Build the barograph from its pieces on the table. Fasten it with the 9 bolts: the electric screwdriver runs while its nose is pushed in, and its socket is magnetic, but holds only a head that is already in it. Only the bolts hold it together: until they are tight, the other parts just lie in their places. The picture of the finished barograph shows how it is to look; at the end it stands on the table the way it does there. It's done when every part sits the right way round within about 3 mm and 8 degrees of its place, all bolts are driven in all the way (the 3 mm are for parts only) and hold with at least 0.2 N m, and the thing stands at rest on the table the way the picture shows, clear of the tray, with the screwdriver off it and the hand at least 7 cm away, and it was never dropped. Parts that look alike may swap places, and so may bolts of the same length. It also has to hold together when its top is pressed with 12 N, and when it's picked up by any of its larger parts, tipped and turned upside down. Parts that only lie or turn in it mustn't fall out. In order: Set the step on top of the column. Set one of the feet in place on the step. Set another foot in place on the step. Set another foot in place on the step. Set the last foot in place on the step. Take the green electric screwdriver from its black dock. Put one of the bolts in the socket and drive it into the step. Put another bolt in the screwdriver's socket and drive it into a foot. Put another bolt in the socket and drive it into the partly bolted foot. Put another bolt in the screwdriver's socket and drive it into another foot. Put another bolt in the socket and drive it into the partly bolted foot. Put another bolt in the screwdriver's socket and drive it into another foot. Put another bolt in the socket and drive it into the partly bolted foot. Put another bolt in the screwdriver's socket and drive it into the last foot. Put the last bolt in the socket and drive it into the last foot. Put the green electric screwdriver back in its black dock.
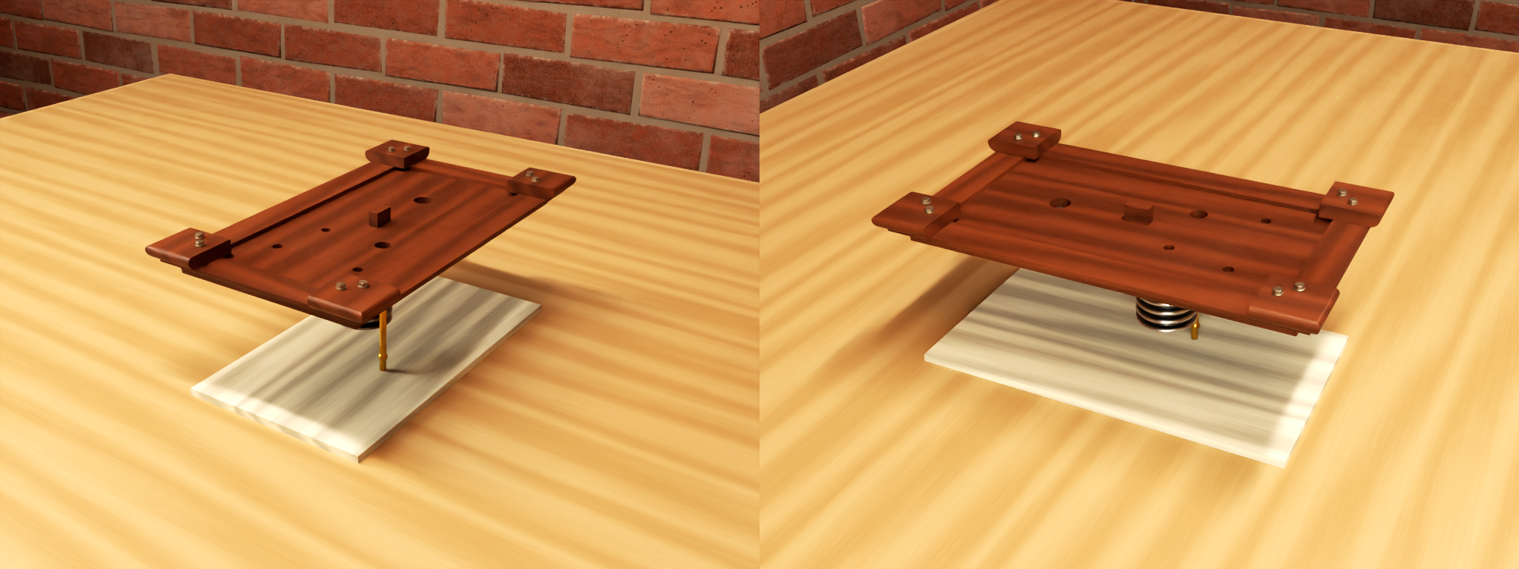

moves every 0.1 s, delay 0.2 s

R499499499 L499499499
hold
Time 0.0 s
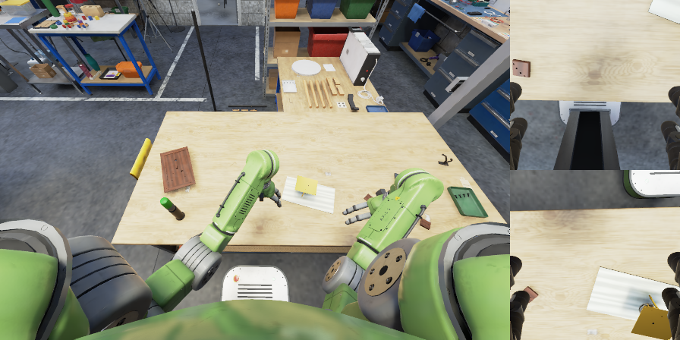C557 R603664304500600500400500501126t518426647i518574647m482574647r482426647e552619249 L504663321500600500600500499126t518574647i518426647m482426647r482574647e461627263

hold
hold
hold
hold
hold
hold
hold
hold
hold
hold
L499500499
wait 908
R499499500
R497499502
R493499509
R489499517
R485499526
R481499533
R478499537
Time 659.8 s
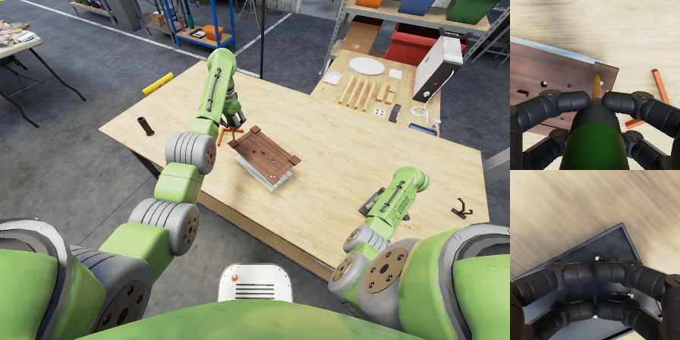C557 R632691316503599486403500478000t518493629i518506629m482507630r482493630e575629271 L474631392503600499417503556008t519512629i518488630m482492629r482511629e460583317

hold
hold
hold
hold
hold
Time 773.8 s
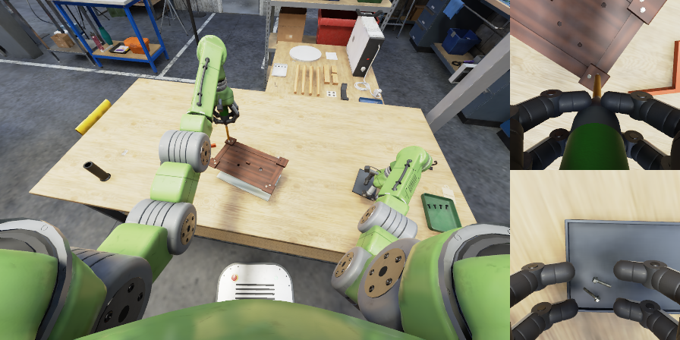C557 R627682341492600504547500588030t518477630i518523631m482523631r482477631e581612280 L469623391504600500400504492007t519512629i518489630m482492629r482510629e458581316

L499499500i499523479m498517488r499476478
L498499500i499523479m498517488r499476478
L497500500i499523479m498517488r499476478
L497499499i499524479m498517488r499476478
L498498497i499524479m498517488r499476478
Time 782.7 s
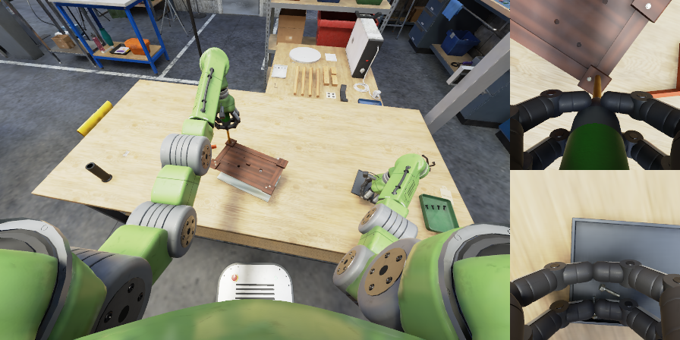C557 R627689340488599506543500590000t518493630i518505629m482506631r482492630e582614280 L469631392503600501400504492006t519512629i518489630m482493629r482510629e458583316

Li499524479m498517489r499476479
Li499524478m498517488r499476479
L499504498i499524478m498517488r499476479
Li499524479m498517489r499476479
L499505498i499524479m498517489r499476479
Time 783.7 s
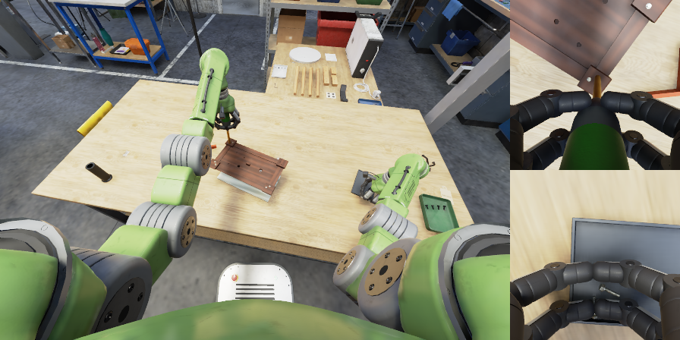C557 R627689340488599506543500590000t518493630i518505629m482506631r482492630e582614280 L469631392504600501400504492006t519512629i518489630m482493629r482510629e458584316

L499504498i499524478m498517488r499476479
Li499524478m498517488r499476479
Li499524478m498517488r499476479
Li499524478m498517488r499476479
Li499524478m498517488r499476479
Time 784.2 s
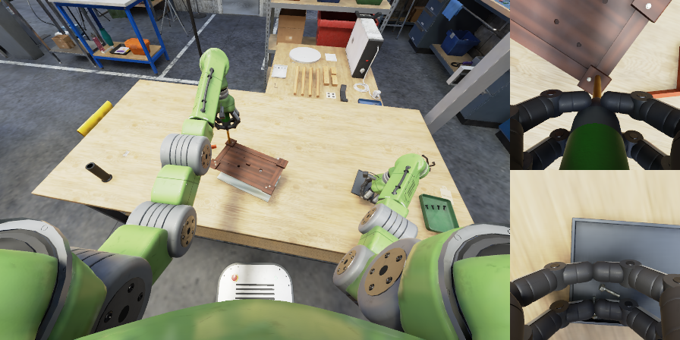C557 R627689340488599506543500590000t518493630i518505629m482506631r482492630e582614280 L469631392504600501400504492006t519512629i518489630m482493629r482510629e458584316

Li499524478m498517488r499476479
Li499524478m498517488r499476479
Li499524478m498517488r499476479
Li499524478m498517488r499476479
R499498499 L499495498499498500500i499524478m498517488r499476479
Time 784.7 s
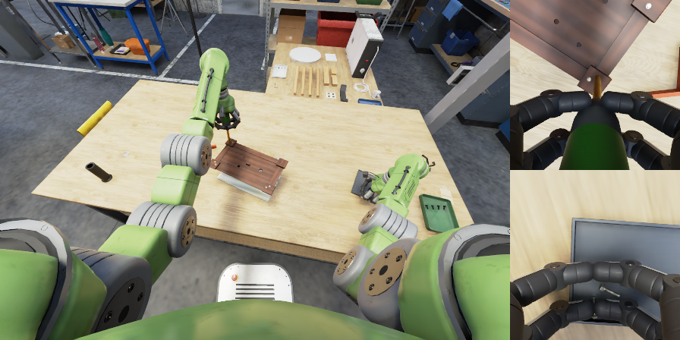C557 R627689340488599506543500590000t518493630i518505629m482506631r482492630e582614280 L469631392504600501400504492006t519512629i518489630m482493629r482510629e458584316

R499495499500500500500 L499482498499495500500i499524478m498517488r499476479
R499491500 L499476498500496500500i499524478m498517488r499476479
R499487499 L500473498i499524478m498517488r499476479
R499487497 L499482497i499524478m498517488r499476479
R499490498 L498490498i499524478m498517488r499476479
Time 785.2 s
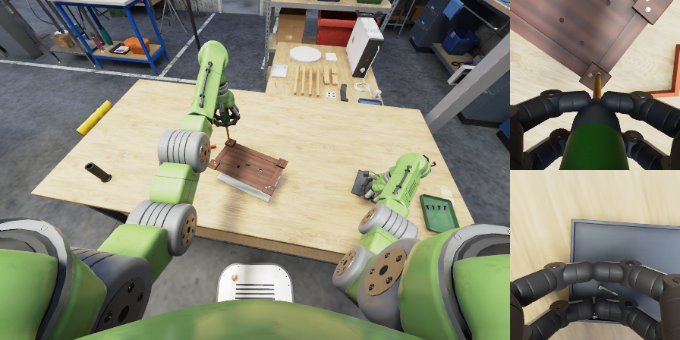C557 R626686339488599506543500590000t518493630i518505629m482506631r482492630e581613279 L469624391503600501401503487006t519512629i518489630m482493629r482510629e458578315

R500493500 L498496499i499524478m498517488r499476479
Li499524478m498517488r499476479
Li499524478m498517488r499476479
Li499524478m498517488r499476479
Li499524478m498517488r499476479
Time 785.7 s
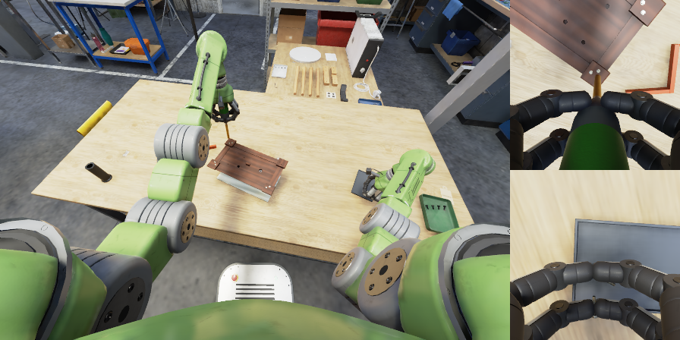C557 R627683339488599506543500590000t518493630i518505629m482506631r482492630e582612279 L468621392503600500401503487007t519512629i518489630m482493629r482510629e458576316

Li499524478m498517488r499476479
L499498498i499524478m498517488r499476479
Li499524478m498517488r499476479
Li499524478m498517488r499476479
Li499524478m498517488r499476479
Li499524478m498517488r499476479
Li499524478m498517488r499476479
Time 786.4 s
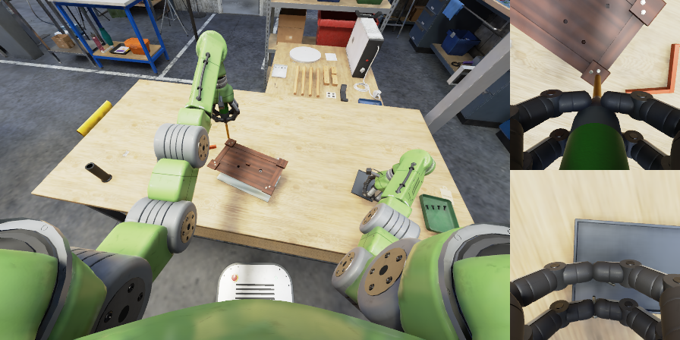C557 R627683339488599506543500590000t518493630i518505629m482506631r482492630e582612279 L469621392503600501401504487007t519512629i518489630m482493629r482510629e458576316

Li499524478m498517488r499476479
Li499524478m498517488r499476479
Li499524478m498517488r499476479
Li499524478m498517488r499476479
Li499524478m498517489r499476479
Li499524478m498517489r499476479
Li499524478m498517488r499476479
Li499524478m498517488r499476479
Lt500489492i499524478m498517488r499476479
Li499524478m498517488r499476479
Li499524478m498517488r499476479
Lt499490493i499524478m498517489r499476479
Li499524478m498517488r499476479
Li499524478m498517488r499476479
Li499524478m499517488r499476479
Li499524478m499517489r499476479
Li499524478m499517489r499476479
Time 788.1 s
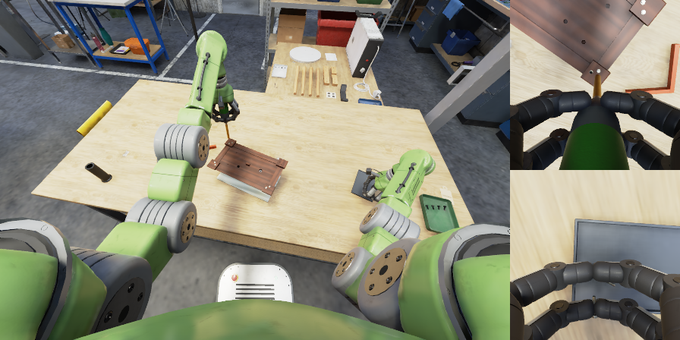C557 R627683339488599506543500590000t518493630i518505629m482506631r482492630e582612279 L469621392503600501401504487006t519511629i518489630m482493629r482510629e458576316

Li499524478m499517489r499476480
Li499524478m499517488r499476479
Li499524478m499517488r499476479
Li499524478m499517489r499476480
Li499524478m499517489r499476480
Li499524478m499517489r499476480
Li499524478m499517488r499476479
Li499524478m499517488r499476479
Li499524478m499517489r499476480
Li499524478m499517489r499476480
Li499524478m499517489r499476480
Li499524478m499517488r499476479
Li499524478m499517488r499476479
Li499524478m499517489r499476480
Li499524478m499517489r499476480
Li499524478m499517489r499476480
Li499524478m499517489r499476480
Li499524478m499517489r499476480
Li499524477m499517488r499476479
Li499524477m499517488r499476479
R497498499501499500500 L501498497i499524478m499517489r499476480
R495498499502496501500 L504497496500501500500i499524478m499517489r499476480
R491495500504491503500 L512496493500502500500i499524478m499517489r499476480
R485492502507485505500 L522495490500504500500i499524477m499517488r499476479
R477491504511477506500 L533493485500506500500i499524477m499517488r499476479
R471489505515471508500 L543491481500508500500i499524478m499517489r499476480
R469487506519469508500 L547490479500509500500i499524478m499517489r499476480
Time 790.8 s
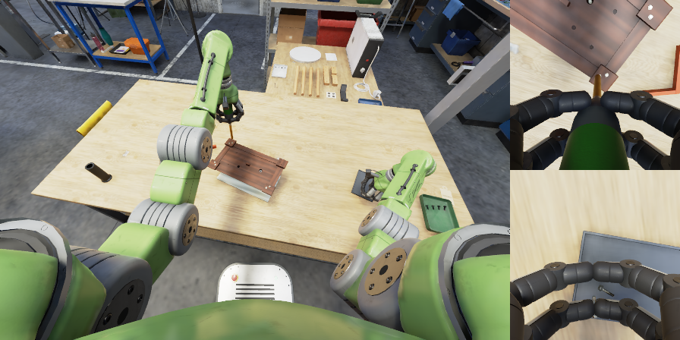C557 R620680341479597513521492597000t518493630i518505629m482506631r482492630e580614277 L479619388503600500400503493006t519511629i518489630m482493629r482510629e463575313

R468486506521468507500 L549491479500509500500i499524478m499517489r499476480
R466486506523468506500 L550490480500509499500i499524477m499517488r499476479e525496494
R466487507524469505500 L549491480499509499500i499524477m499517488r499476479
R466488507526470504500 L549491479499509500500i499524478m499517489r499476480
R467487507528472503500 L549491479500509500500i499524478m499517489r499476480
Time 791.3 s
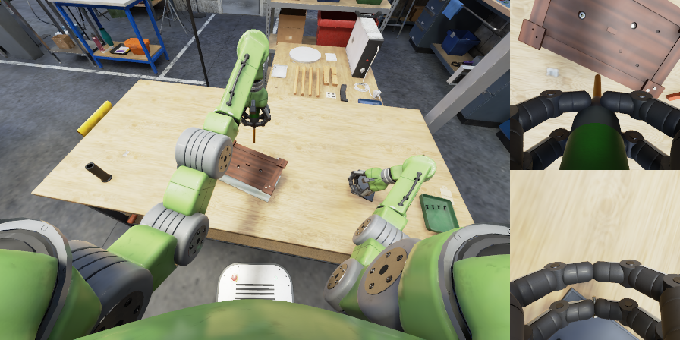C557 R603673345458586529472458586000t518493630i518505629m482506631r482492630e575617272 L503615378503600500400503509006t519511629i518489630m482493629r482510629e476572308

R467487506529474502500 L549491479500509499500i499524478m499517489r499476480
R466487506531475501500 L549490479500509499500i499524478m499517489r499476480e527493496
R465487507532476500500e491513493 L547490480500508499500i499524478m499517489r499476480
R466487507533478499500 L544491481500508499500i499524477m499517488r499476479e526495497
R467486508534480497500e490509494 L536491484501507499500i499524477m499517488r499476479
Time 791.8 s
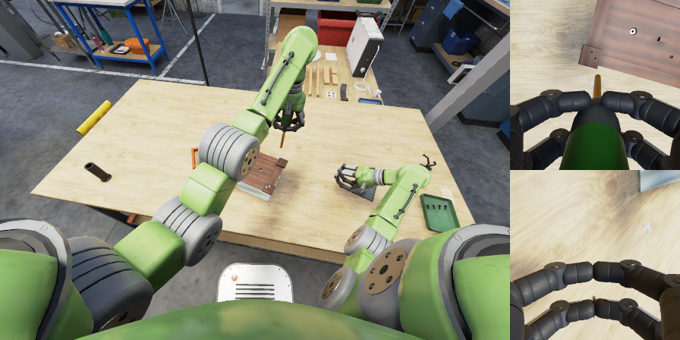C557 R584664350438565543441425530000t518493630i518505629m482506631r482492630e569622267 L531609367503600499403503526006t519511629i518489630m482493629r482510629e490566305

R466488507535482497500 L526497487500505500500i499524478m499517489r499476480
R466486507536484497500 L515500492i499524478m499517489r499476480
R466489507537486496500 L505510495500501499500i499524477m499517488r499476479
R466488508538489495500 L501509498i499524477m499517488r499476479
R465488508538491495500 L499505498i499524477m499517488r499476479
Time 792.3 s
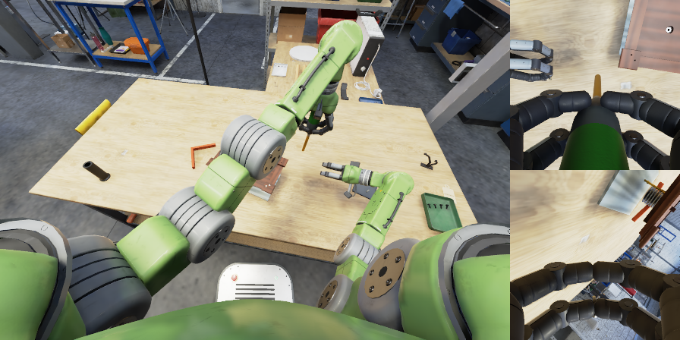C557 R566656355424538553438434458000t518493630i518505629m482506631r482492630e563628263 L546608361503600498406503535006t519511629i518489630m482493629r482510629e497564304

R467488506537493494500e489507495 Li499524478m499517489r499476480
R470489505535496494500 Li499524478m499517489r499476480
R475492504529498496500 Li499524477m499517488r499476479
R481494503522499497500 Li499524477m499517488r499476479
R488496502513500498500 Li499524477m499517488r499476479
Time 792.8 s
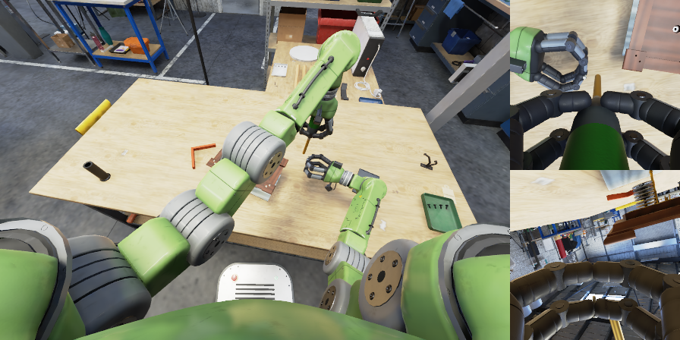C557 R548650360419508557442484420000t518493630i518505629m482506631r482492630e557633259 L547611361503600498406504535006t519511629i518489630m482493629r482510629e498566303

R494498500506500499500 Li499524478m499517489r499476480
Li499524478m499517489r499476480
Li499524477m499517488r499476479
Li499524477m499517488r499476479
Li499524477m499517488r499476479
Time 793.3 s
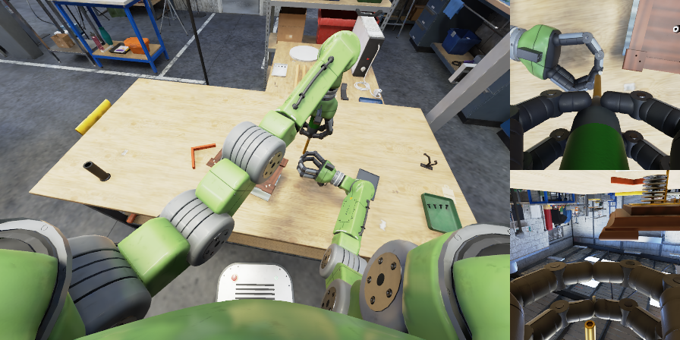C557 R544648361418500558442499418000t518493630i518505629m482506631r482492630e556634259 L547611361504600498406504535006t519511629i518489630m482493629r482510629e498566303

Li499524478m499517489r499476480
Li499524478m499517489r499476480
Li499524477m499517488r499476479
Li499524477m499517488r499476479
Li499524477m499517488r499476480
Li499524477m499517488r499476480
Li499524477m499517488r499476480
Li499524477m499517488r499476480
Li499524477m499517488r499476480
Li499524477m499517488r499476480
Li499524477m499517488r499476480
Li499524477m499517488r499476480
Li499524477m499517488r499476480
Li499524477m499517488r499476480
Li499524477m499517488r499476480
Li499524477m499517488r499476480
Li499524477m499517488r499476480
L498499498501502500500i499524477m499517488r499476480
L498499498501505500500i499524477m499517488r499476480
L497499497500512500500i499524477m499517488r499476480
L496500497500519500500i499524477m499517488r499476480
L496501497500521500500i499524477m499517488r499476480
L496501497500518500500i499524477m499517488r499476480
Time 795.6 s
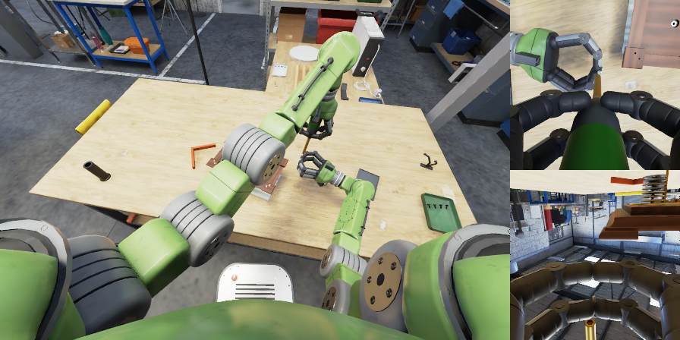C557 R544648361418500558442499418000t518493630i518505629m482506631r482492630e556634259 L547611360503600498414504551006t519511629i518489630m482493629r482510629e497568303

L497500497500512500500i499524477m499517488r499476480
L498500498i499524477m499517488r499476480
L498500498500501500500i499524477m499517488r499476480
Li499524477m499517488r499476480
L498499498i499524477m499517488r499476480
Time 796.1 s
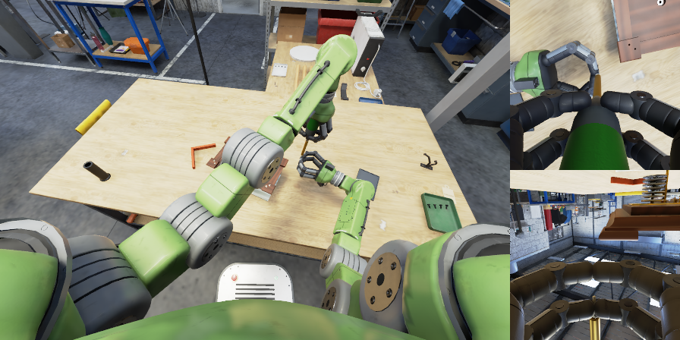C557 R544648361418500558442499418000t518493630i518505629m482506631r482492630e556634259 L546613360503600498425504566006t519511629i518489630m482493629r482510629e497570303

Li499524477m499517488r499476480
Li499524477m499517488r499476480
L499499497i499524477m499517488r499476480
Li499524477m499517488r499476480
L500498498i499524477m499517488r499476480
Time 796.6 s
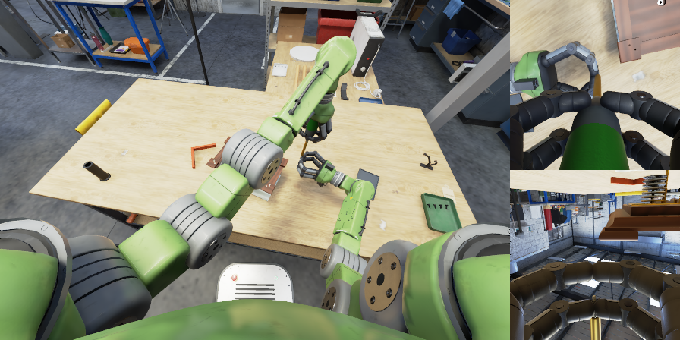C557 R544648361418500558442499418000t518493630i518505629m482506631r482492630e556634259 L546613360503600498425504566006t519511629i518489630m482493629r482510629e497571303

Li499524477m499517488r499476480
L500498499i499524477m499517488r499476480
L499498500i499524477m499517488r499476480
L498498500i499524477m499517488r499476480
L497498500i499524477m499517488r499476480
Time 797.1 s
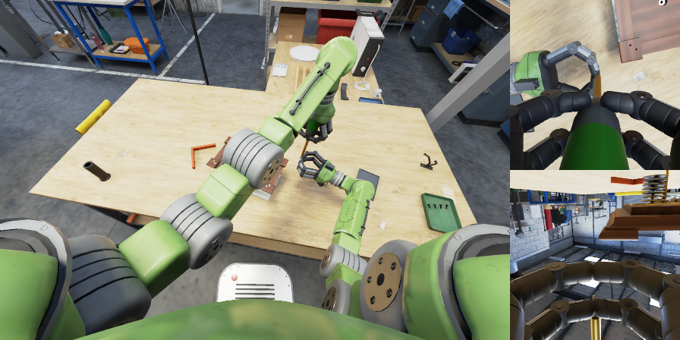C557 R544648361418500558442499418000t518493630i518505629m482506631r482492630e556634259 L546613360503600498425503566006t519511629i518489630m482493629r482510629e497570303

L497498499i499524477m499517488r499476480
L497498498i499524477m499517488r499476480
Rt500504498i500494497m500493496r500507497 L498498497i499524477m499517488r499476480
L499498497i499524477m499517488r499476480
L500499497i499524477m499517488r499476480
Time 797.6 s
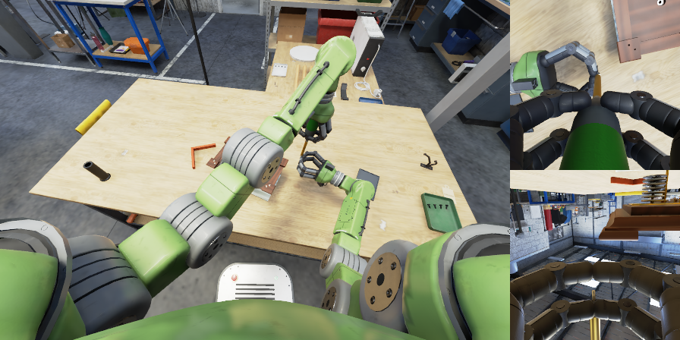C557 R544648361418500558442499418000t518493630i518504629m482505630r482493629e556634259 L546613360503600498425504566006t519511629i518489630m482493629r482510629e497571303

Ri500494497m500493496r500507497 Li499524477m499517488r499476480
L499499499i499524477m499517488r499476480
Li499524477m499517488r499476480
Rt500504498 L498499499i499524477m499517488r499477480
Li499524477m499517488r499477480
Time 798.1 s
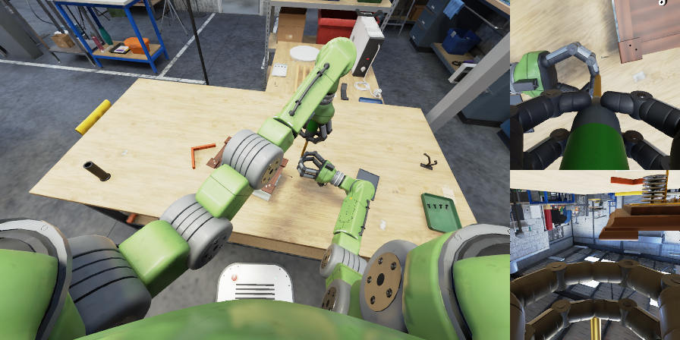C557 R544648361418500558442499418000t518494630i518504630m482505630r482493630e556634259 L546614360503600498425504566006t519511629i518489630m482493629r482510629e497571303

Li499524477m499517488r499476480
Li499524477m499517488r499476480
Li499524477m499517488r499477480
Li499524477m499517488r499477480
Li499524477m499517488r499477480
Li499524477m499517488r499476480
Li499524477m499517488r499477480
Li499524477m499517488r499477480
Li499524477m499517488r499477480
Li499524477m499517488r499477480
Li499524477m499517488r499477480
Li499524477m499517488r499477480
Li499524477m499517488r499477480
Li499524477m499517488r499477480
Li499524477m499517488r499477480
Li499524477m499517488r499477480
Li499524477m499517488r499477480
Li499524477m499517488r499477480
Li499524477m499517488r499477480
Li499524477m499517488r499477480
Li499524477m499517488r499477480
Li499524477m499517488r499477480
Li499524477m499517488r499477480
Li499524477m499517488r499477480
Li499524477m499517488r499477480
Li499524477m499517488r499477480
Li499524477m499517488r499477480
Li499524477m499517488r499477480
Li499524477m499517488r499477480
Li499524477m499517488r499477480
Li499524477m499517488r499477480
Li499524477m499517488r499477480
Li499524477m499517488r499477480
Li499524477m499517488r499477480
Li499524477m499517488r499477480
Li499524477m499517488r499477480
Li499524477m499517488r499477480
Li499524477m499517488r499477480
Li499524477m499517488r499477480
Li499524477m499517488r499477480
Li499524477m499517488r499477480
Li499524477m499517488r499477480
Li499524477m499517488r499477480
Li499524477m499517488r499477480
Li499524477m499517488r499477480
Li499524477m499517488
Li499524477m499517488
Li499524477m499517488
Li499524477m499517488
Lm499517488
Lm499517488
Lm499517488
Lm499517488
Lm499517488
Lm499517488
Lm499517488
Lm499517488
Lm499517488
Lm499517488
Lm499517488
Lm499517488
Lm499517488
Lm499517488
Lm499517488
Lm499517488
Lm499517488
Lm499517488
Lm499517488
Lm499517488
hold
hold
hold
Lr499477481
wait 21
Li500524476
Rt500502498i500496497m500495496r500505497
Rt500497500i500503500m500502499r500499500
Rt500493501i500509501m500508500r500493501
Rt500492501i500511501m500509500r500492501
Ri500508501m500507501
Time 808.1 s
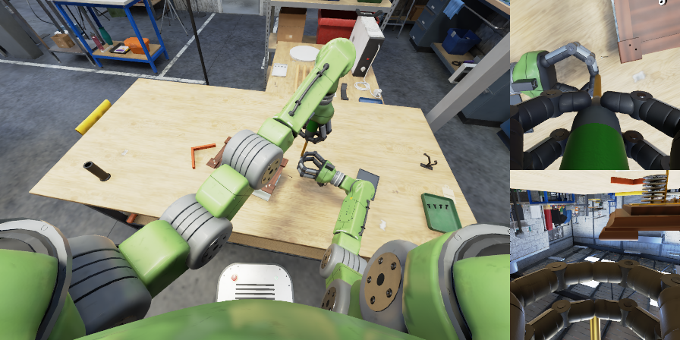C557 R544648361418500558442499418000t518491630i518506630m482508630r482492630e556634259 L546614360503600498425504566006t519511629i518489630m482493629r482510629e497571303

Rr500497500
hold
hold
R500499498
R502499496
R508499492 L499495498
